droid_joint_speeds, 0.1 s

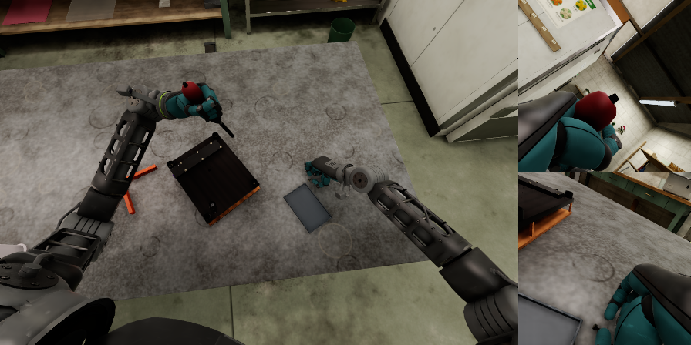R joints 57 34 -87 81 90 -33 -16, 525 -46 5, -17 17 -97, 58 81 3, 5, tips 18 33 106, 18 61 107, 7 43 74, -10 40 66. L joints 4 32 6 105 137 -76 9, 412 209 370, -52 -84 16, -84 47 -28, 0, tips 35 -64 103, 20 -38 68, 5 -37 68, -9 -34 62. Torso joints 360. Base. Camera 211 22 739, 33 14 -93, 40 -92 0

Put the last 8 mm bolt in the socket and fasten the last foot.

[-0.06, -0.03, -0.02, -0.04, -0.08, 0.07, 0.06, 0.95, 0.000, 0.000, 0.000, 0.000, 0.000, 0.000, 0.000, 0.000, 0.000, 0.000, 0.000, 0.000, -0.01, 0.00, 0.00, 0.00, 0.00, 0.00, 0.00, 1.00, 0.000, 0.000, 0.000, 0.000, 0.000, 0.000, 0.000, 0.000, 0.000, 0.000, 0.000, 0.000, 0.000, 0.000, 0.000, 0.00]
